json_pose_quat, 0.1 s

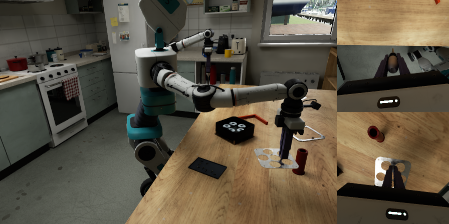R 431 -647 142, 0 0 -100, -27 -96 0, 7. L 474 327 260, 1 0 -100, -39 -92 0, 29. Base. Camera -109 -1303 650, 15 91 -39, 98 -18 -5
{"right": {"position": [0.431, -0.647, 0.142], "rotation": [0.001, 0.991, -0.135, -0.001], "gripper": 0.007}, "left": {"position": [0.474, 0.327, 0.260], "rotation": [0.000, 0.980, -0.201, 0.003], "gripper": 0.029}, "base": [0.000, 0.000, 0.000]}

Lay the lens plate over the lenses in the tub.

{"right": {"position": [0.434, -0.645, 0.142], "rotation": [0.001, 0.991, -0.135, -0.002], "gripper": 0.000}, "left": {"position": [0.472, 0.330, 0.261], "rotation": [0.000, 0.980, -0.201, 0.004], "gripper": 0.000}, "base": [0.000, 0.000, -0.120]}
